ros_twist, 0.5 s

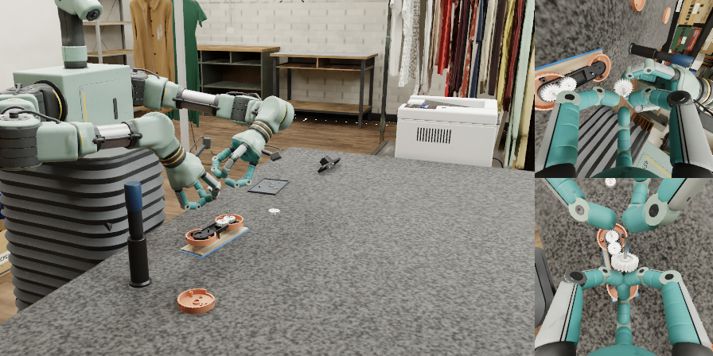R 482 -98 120, 20 54 -82, 67 -69 -29, 0, tips 0 -9 132, 7 4 133, -6 3 132. L 500 -51 164, -30 -75 -59, 41 -66 63, 15, tips 0 16 133, 13 -8 132, -14 -8 133. Base. Camera 1103 -1154 555, -38 88 -30, 92 40 0

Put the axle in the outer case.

right_twist: {linear: {x: 0.000, y: 0.000, z: 0.000}, angular: {x: 0.00, y: 0.00, z: 0.00}}
right_gripper: {position: 0.000}
right_thumb: {thumb_x: 0.000, thumb_y: 0.000, thumb_z: 0.000}
right_index: {index_x: 0.000, index_y: 0.000, index_z: 0.000}
right_middle: {middle_x: 0.000, middle_y: 0.000, middle_z: 0.000}
left_twist: {linear: {x: -0.004, y: -0.017, z: -0.014}, angular: {x: 0.09, y: 0.01, z: -0.05}}
left_gripper: {position: 0.016}
left_thumb: {thumb_x: 0.000, thumb_y: 0.000, thumb_z: 0.000}
left_index: {index_x: 0.000, index_y: 0.000, index_z: 0.000}
left_middle: {middle_x: 0.000, middle_y: 0.000, middle_z: 0.000}
cmd_vel: {linear: {x: 0.000, y: 0.000}, angular: {z: 0.000}}
